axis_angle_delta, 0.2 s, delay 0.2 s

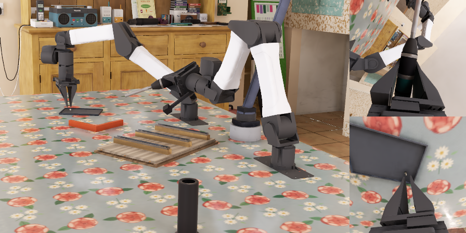R 438 -573 27, 1 -1 -100, 100 -2 1, 12. L 194 -197 160, 17 -98 9, 45 16 88, 34. Camera 938 1542 473, -40 -89 -22, -92 40 2

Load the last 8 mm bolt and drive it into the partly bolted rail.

right position: -0.3 0.2 -0.4; rotation: 0.63 0.77 -0.14 0.9
left position: 0.0 0.0 0.0; gripper: 2.4
